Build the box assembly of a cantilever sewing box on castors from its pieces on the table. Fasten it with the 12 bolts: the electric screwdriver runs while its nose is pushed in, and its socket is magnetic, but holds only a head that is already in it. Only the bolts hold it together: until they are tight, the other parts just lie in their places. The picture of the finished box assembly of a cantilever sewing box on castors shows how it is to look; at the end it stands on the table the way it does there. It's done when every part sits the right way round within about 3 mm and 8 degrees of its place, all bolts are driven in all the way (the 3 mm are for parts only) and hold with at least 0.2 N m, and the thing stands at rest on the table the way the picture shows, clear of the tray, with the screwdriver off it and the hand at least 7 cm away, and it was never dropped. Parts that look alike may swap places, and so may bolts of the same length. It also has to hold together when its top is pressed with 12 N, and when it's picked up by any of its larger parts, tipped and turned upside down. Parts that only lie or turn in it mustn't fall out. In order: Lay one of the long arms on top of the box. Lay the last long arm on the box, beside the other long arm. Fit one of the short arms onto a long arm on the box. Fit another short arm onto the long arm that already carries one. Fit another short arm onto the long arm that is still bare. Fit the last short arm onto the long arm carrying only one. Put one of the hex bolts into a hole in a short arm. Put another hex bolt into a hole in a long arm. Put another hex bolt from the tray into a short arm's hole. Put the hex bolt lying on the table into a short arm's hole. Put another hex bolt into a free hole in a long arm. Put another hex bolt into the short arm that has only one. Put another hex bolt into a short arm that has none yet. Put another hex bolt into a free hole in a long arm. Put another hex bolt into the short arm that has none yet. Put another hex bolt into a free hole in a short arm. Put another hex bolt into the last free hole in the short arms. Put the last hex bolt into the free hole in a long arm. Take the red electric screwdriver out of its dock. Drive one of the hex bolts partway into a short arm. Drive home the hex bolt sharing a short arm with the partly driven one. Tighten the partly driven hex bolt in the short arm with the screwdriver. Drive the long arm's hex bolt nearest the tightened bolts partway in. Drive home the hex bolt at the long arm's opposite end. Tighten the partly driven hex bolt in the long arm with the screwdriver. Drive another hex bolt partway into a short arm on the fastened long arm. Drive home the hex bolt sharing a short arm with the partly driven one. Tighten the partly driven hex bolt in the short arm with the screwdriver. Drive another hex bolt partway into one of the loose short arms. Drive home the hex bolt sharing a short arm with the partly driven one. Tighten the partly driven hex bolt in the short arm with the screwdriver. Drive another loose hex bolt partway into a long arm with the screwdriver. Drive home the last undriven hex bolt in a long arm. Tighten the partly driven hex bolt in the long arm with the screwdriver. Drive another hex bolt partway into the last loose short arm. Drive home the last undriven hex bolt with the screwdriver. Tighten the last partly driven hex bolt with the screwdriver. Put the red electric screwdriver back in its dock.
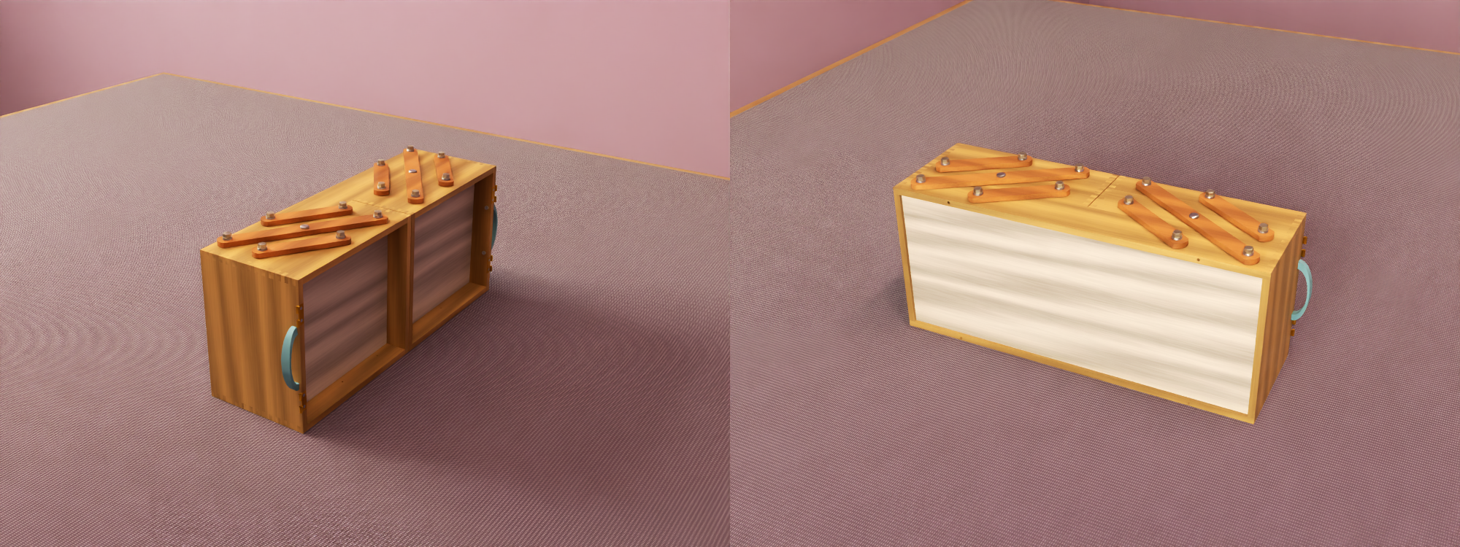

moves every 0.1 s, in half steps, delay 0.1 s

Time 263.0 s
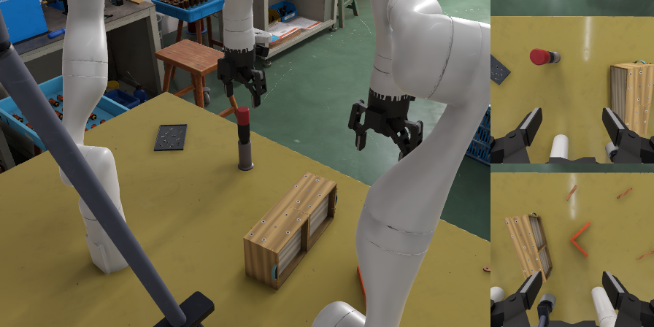C537 R561651461500600501574500433085e554562383 L490662541499600501574501433086e415570522

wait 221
R504502495500502500500
R510508487500504500500
R521518473500508500460
R530528457500512500460
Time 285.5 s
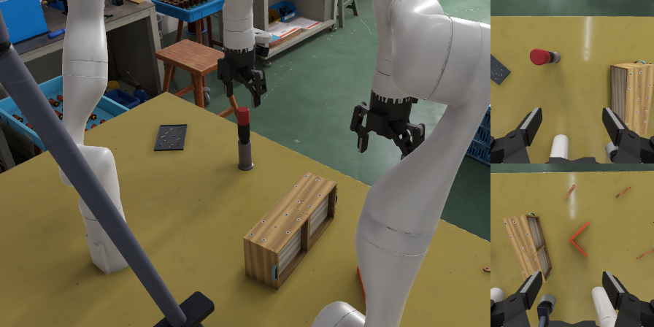C537 R562652459500600501573500431085e553562382 L490662541499600501574501433086e415570522

R541538443500518500460
R549546432500522500460
R555552428500524500467
R553550430502524501500
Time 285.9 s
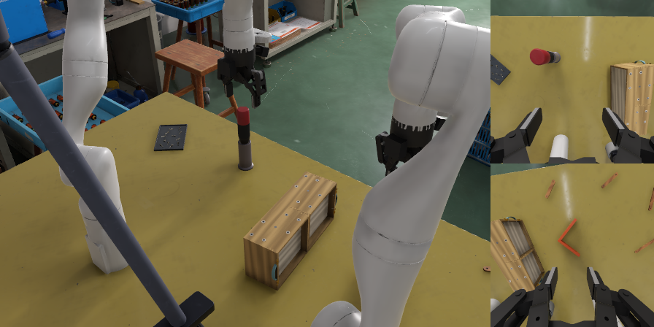C537 R571661447500600500563500422044e550560375 L490662541499600501574501433086e415570522

R552548429500524500500
R556548427500524500500
R556548427500524500500
R556548427501522498500
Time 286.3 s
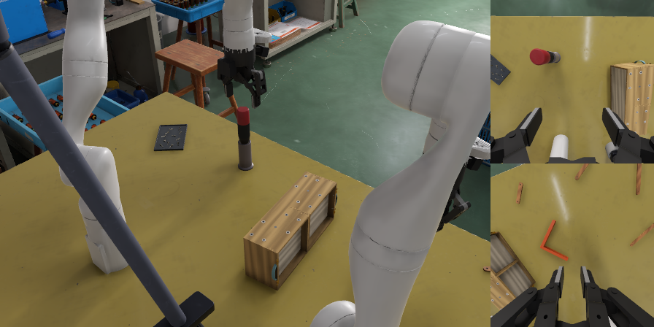C537 R583671432500600501548501412026e548559370 L490662541499600501574501433086e415570522

R555548428501522498500
R555550424500524500500
R555552424500524500500
R554552426498524499500
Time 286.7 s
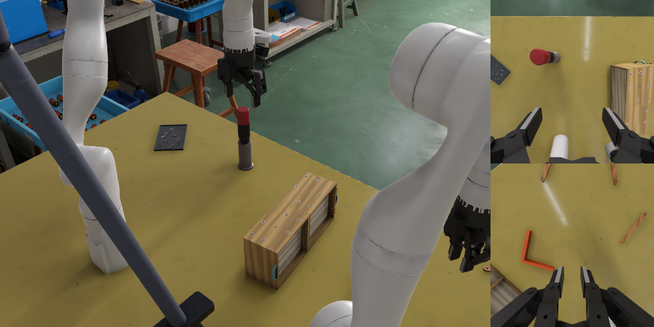C537 R594682416500600501533501406026e550560368 L490662541499600501574501433086e415570522

R555550428498524499500
R556552427500524497500
R554552426501524498500
R553548427500522500500
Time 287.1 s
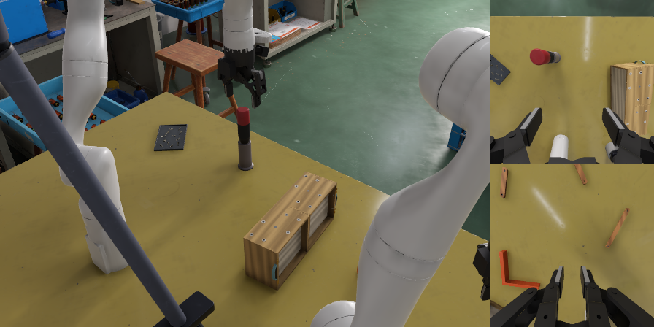C537 R606693401500600501516501401026e557561366 L490662541499600501574501433086e415570522

R552544429498522499500
R550548428498524499500
R550550428500524500500
R552550429501524498500
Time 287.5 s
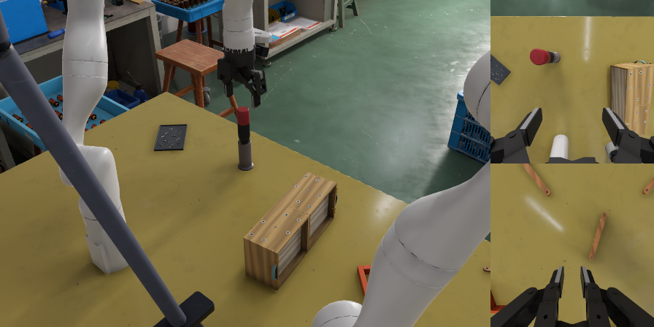C537 R617703386500600500499500400026e568565364 L490662541499600501574501433086e415570522

R551548436500522497500
R546552442498520499500
R537550455498516499500
R523546467500510500500
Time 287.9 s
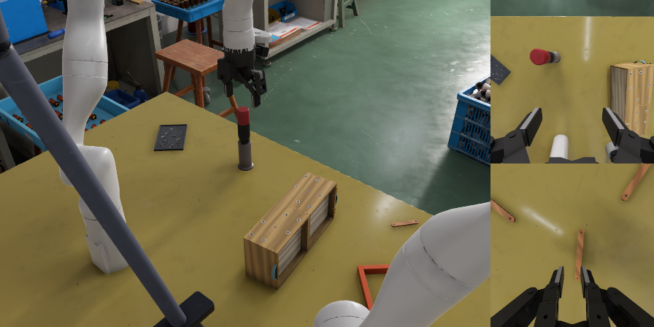C537 R627714373500600500484500401026e581571360 L490662541499600501574501433086e415570522

R512534484501504498500
R503524492
R502514497
hold
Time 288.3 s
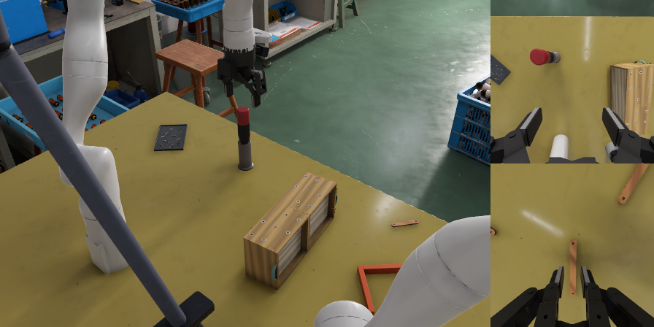C537 R629720370501600501481501402026e588575357 L490662541499600501574501433086e415570522

hold
hold
hold
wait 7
R500506500
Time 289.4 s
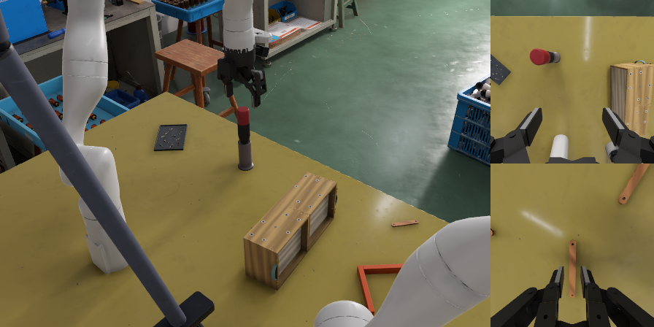C537 R630721370501600501481501402026e588575357 L490662541499600501574501433086e415570522

R500512500
R500522500
R503526500
R503528500
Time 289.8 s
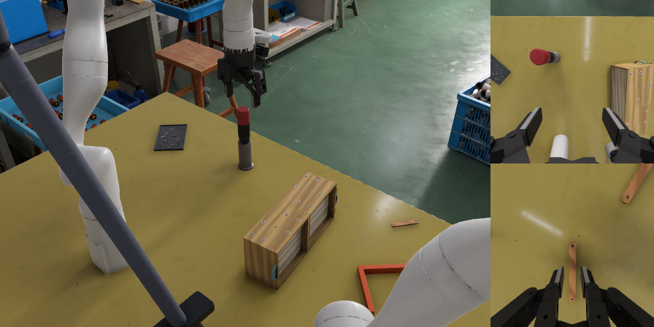C537 R630724369501600501481501402026e590577358 L490662541499600501574501433086e415570522

R503526500498500499494
R502520501
R500514500
R501506498
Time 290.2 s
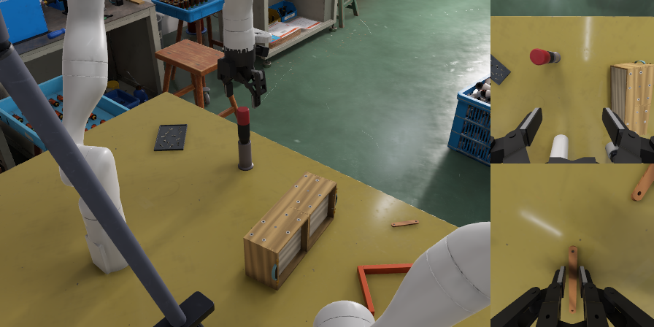C537 R630729370501600500481500402020e595580358 L490662541499600501574501433086e415570522

hold
R498502499
R500502500500500500495
hold
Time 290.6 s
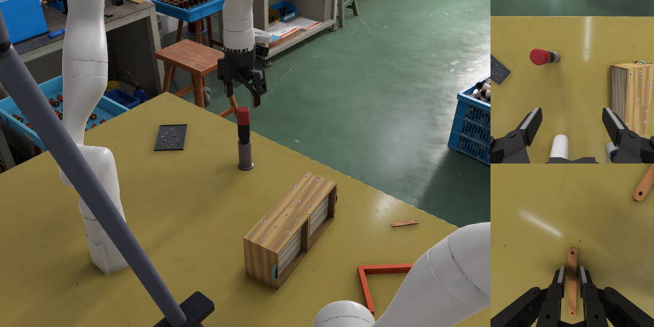C537 R630730369501600500481500402020e595580359 L490662541499600501574501433086e415570522

hold
hold
R500498500500500500494
hold
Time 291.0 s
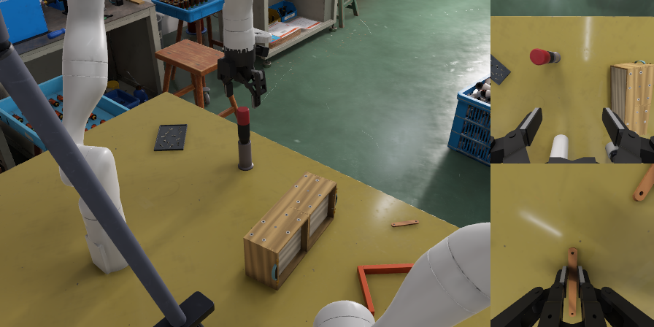C537 R630730369501600500481500402012e595580359 L490662541499600501574501433086e415570522

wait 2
R500500500500500500497
R500500500500500500497
R500500500500500500497
R500500500500500500504
hold
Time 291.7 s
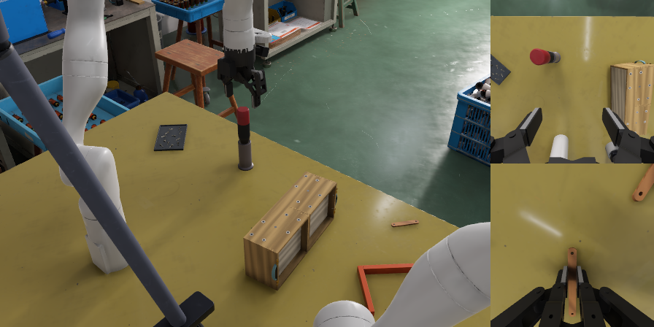C537 R630730369501600500481500402012e595580359 L490662541499600501574501433086e415570522

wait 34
R500496500 L501500498498498499500
R499488502 L504502495497494498460
R496476505502502501500 L506502492494488495460
R491468508502504504500 L507504488490482493460
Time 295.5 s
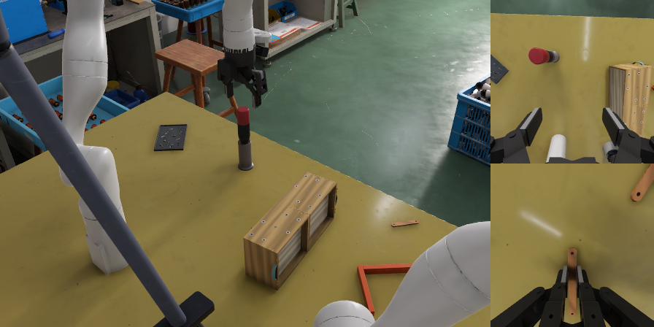C537 R630728370501600500481501402012e594580359 L491662540500600500576499435082e415570522

R481464521506508509500 L508504483487474490460
R465464539509512514500e476484499 L513504480484470488476
R452464554514518518500 L513504480483468487500
R440470565516522522500 L514506478481468485500
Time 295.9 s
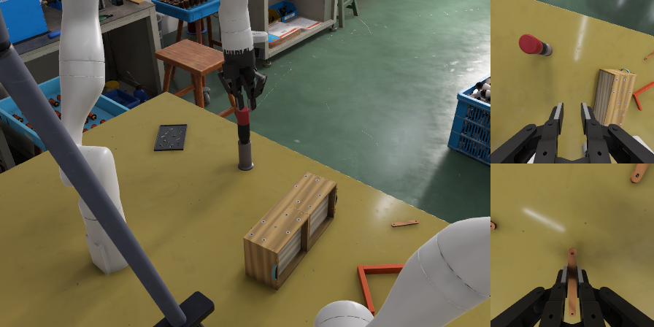C537 R625720375494600505473503404012e589576358 L493663536509599491587488451026e412569522

R435472571516524525500 L514504478480470487500
R433472575518524526500 L513506477480472490500
R436472574517524528500 L513506480479470491500
R438476571515522527500 L514506478477470490500
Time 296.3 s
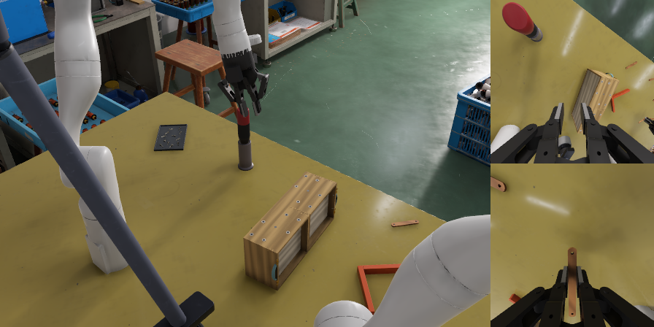C537 R612714390480596518456508410012e586574357 L495664532519596481594476474026e408569522

R438474571514522528500 L515506481477470490500
R433472572514522531500 L514506475476470492500
R433468575514522531500e509504504 L514506478475470493500
R433470575513522533500 L514506478472472494500
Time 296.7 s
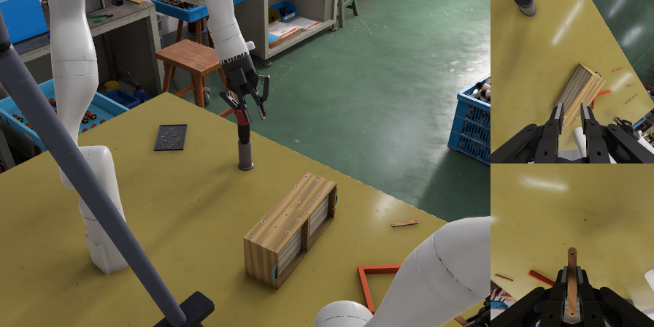C537 R599708405465588531441505419012e587574357 L498666527530591470595468500026e404570523

R432470576510522533500 L512506481472472494500
R429472574510520533500 L513504480474474495500
R430472572510518533500 L513504480474474495500
R435472569509518532500 L514506478472474497500
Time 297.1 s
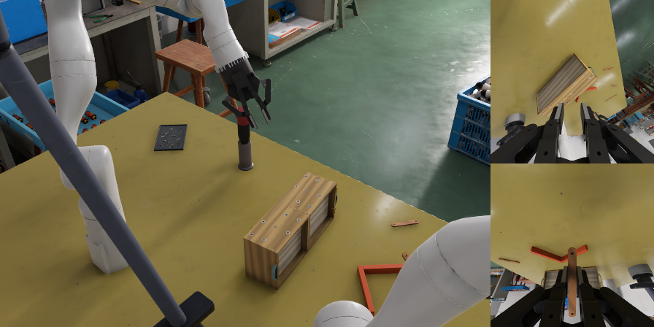C537 R584702420452577543430496429012e589576359 L501667522540583460591468525026e401572526

R436470567507518533500 L514508478470474497500
R437468570506518535500 L514506478468476499500
R433468572508516536500 L513504480470478500500
R428468571506514538500 L512504481470478500500
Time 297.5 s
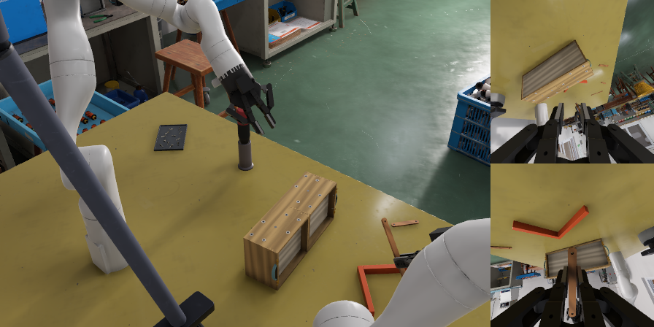C537 R571696435441562552424481437012e593579360 L504668518549573452584475548026e398575532

R431470568505514536500 L513504480470478500500
R432474566503512535500 L513504480467480500500
R433474567505512534500e544540528 L514502475467480500500
R431474571505512536500 L513504477466480502500
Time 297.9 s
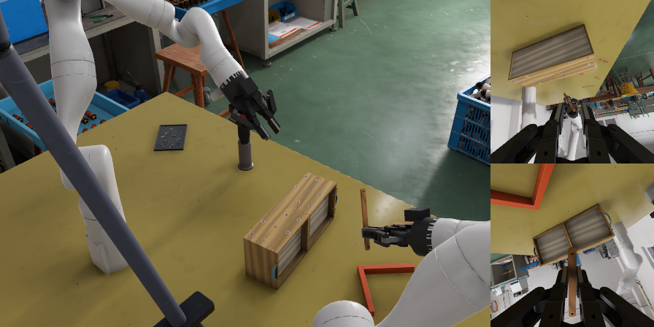C537 R557690449432544559426463443012e601585364 L507669513557561445576488564026e396580538

R431472573504510538500 L513504477466482502500
R433472575502508540500 L512506481466484502500
R434472573502508540500 L513504480466486502500
R435472569501506538500 L513504480465486503500
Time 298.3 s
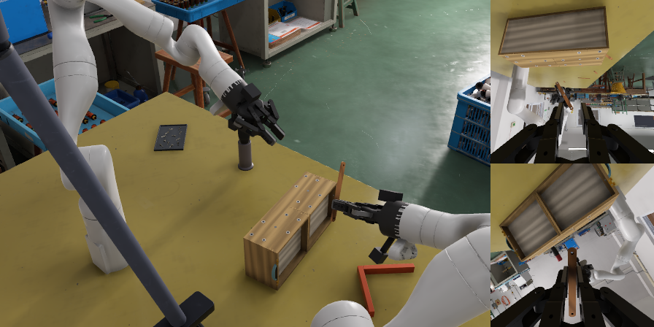C537 R543684464427523564436445446012e611597373 L510670508563548439567506574026e394587546

R441476561502506534500 L511506478465486503500
R450478555503504530500 L511506478464488505500
R464484540502504524500 L513504480462488504500
R477490527501504516500 L513504480462490504500
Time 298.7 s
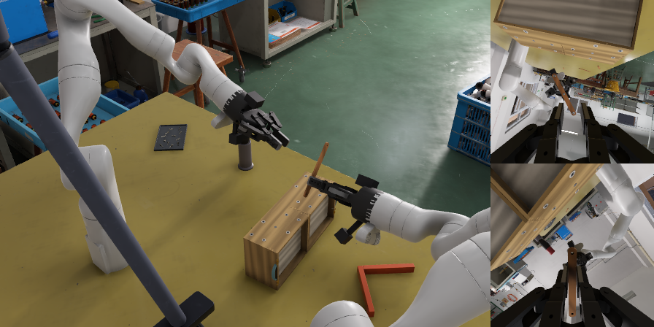C537 R531679477425505566449432447012e620612385 L512671504568533434559528575026e394598556

R488496516500502510500 L513504483464490505500
L512504481465492506500
R499500502500500500500 L513504480465494506500
L513504480464496505500
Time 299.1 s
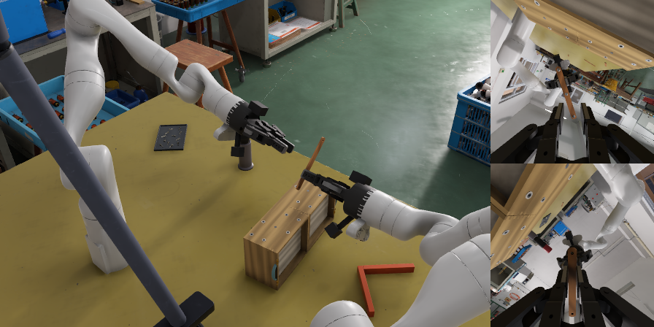C537 R529678480426501567452429448012e622618389 L515672500571518432553550569026e394612565

L515504477464496505500
L518504476466496505500
L518502476472496504500e519562525
L519500482480498503500
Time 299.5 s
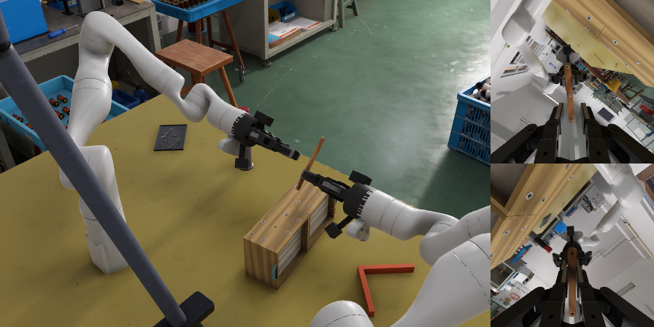C537 R529678479426501567452429448012e621617389 L519673495572503431549567555026e397628573

L516498482
L514500488497498500500
L506500492
L502500497
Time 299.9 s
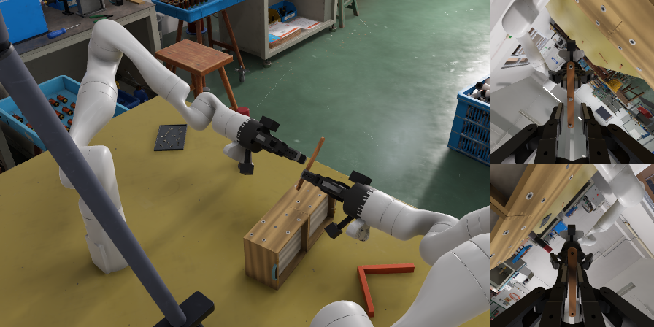C537 R529678479426501567452429448012e621617389 L522673492573499432548571551026e401635575

hold
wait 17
L502500497
L506500492
L509500484500500497500
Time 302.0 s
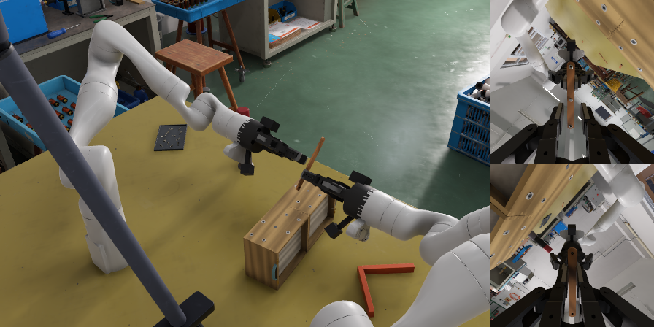C537 R529678479426501567452429448012e621617389 L522673491573500432548571551026e401636576

L513500483
L515500484
L513498487501500498494
L510500490
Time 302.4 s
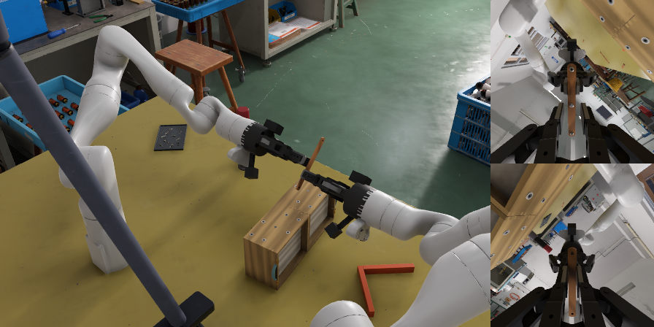C537 R529678479426501567452429448012e621617389 L525673488573499432549571551026e404640577

L506498495500500500500
L502500497
hold
hold
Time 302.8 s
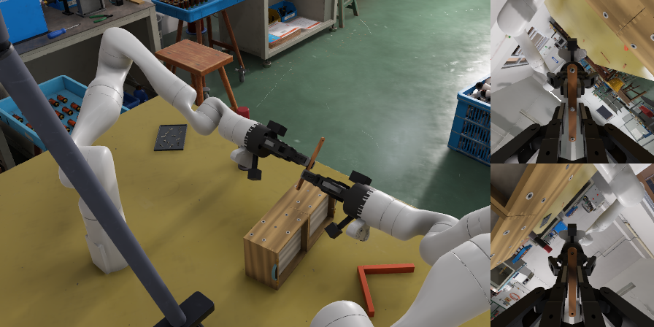C537 R529678479426501567452429448012e621617389 L526673487573499432549570551020e406641577

hold
L500500500500500500495
hold
hold
hold
